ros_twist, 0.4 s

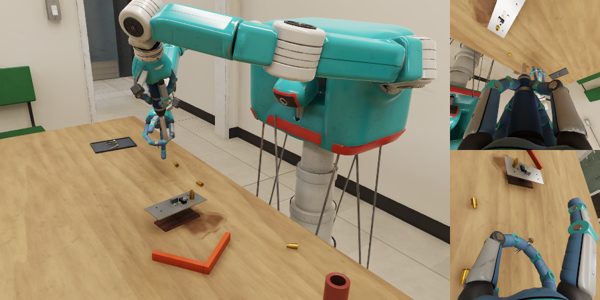R 413 -251 868, 43 62 -66, 79 -61 -5, 0, tips 0 -4 111, 84 0 117, 0 5 111, -85 0 117. L 488 -59 1070, -28 -43 -86, 96 -6 -28, 23, tips 0 17 123, 19 0 122, 0 -19 122, -18 0 123. Base. Camera 860 783 1315, -51 -77 -38, -83 55 1

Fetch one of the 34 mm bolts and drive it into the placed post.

right_twist: {linear: {x: 0.016, y: 0.154, z: -0.004}, angular: {x: 0.46, y: -0.01, z: -0.18}}
right_gripper: {position: 0.000}
right_thumb: {thumb_x: 0.000, thumb_y: 0.000, thumb_z: 0.000}
right_index: {index_x: 0.000, index_y: 0.000, index_z: 0.000}
right_middle: {middle_x: 0.000, middle_y: 0.000, middle_z: 0.000}
right_ring: {ring_x: 0.000, ring_y: 0.000, ring_z: 0.000}
left_twist: {linear: {x: 0.000, y: 0.000, z: 0.000}, angular: {x: 0.00, y: 0.00, z: 0.00}}
left_gripper: {position: 0.008}
left_thumb: {thumb_x: 0.000, thumb_y: 0.000, thumb_z: 0.000}
left_index: {index_x: 0.000, index_y: 0.002, index_z: 0.000}
left_middle: {middle_x: 0.000, middle_y: 0.000, middle_z: 0.000}
left_ring: {ring_x: 0.000, ring_y: 0.000, ring_z: 0.000}
cmd_vel: {linear: {x: 0.000, y: 0.000}, angular: {z: 0.000}}
